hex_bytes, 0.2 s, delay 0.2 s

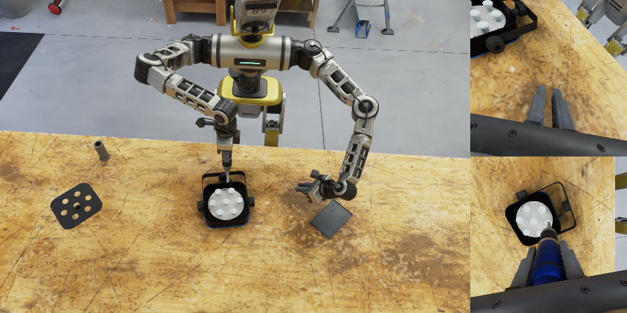R -32 962 714, 0 100 0, 8 0 100, 34. L 246 1161 700, -58 67 46, 65 5 75, 12. Base. Camera 1245, 0 81 59, 100 0 0

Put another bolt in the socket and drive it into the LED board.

8F67738DA800800800C846DB8826FF7C665484AE4D800800800
